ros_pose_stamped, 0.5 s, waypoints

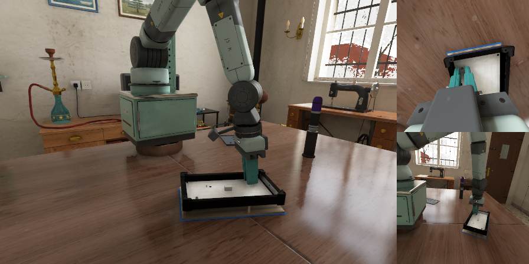R 446 77 42, 7 12 -99, 90 -43 1, 12. Camera 793 -322 307, -81 53 -27, 54 84 2
pose: {position: {x: 0.4461, y: 0.0770, z: 0.0422}, orientation: {x: -0.845, y: -0.531, z: -0.062, w: 0.032}}
gripper: {position: 0.0122}

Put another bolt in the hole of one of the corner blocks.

pose: {position: {x: 0.4469, y: 0.0772, z: 0.0654}, orientation: {x: -0.845, y: -0.531, z: -0.063, w: 0.031}}
gripper: {position: 0.0121}
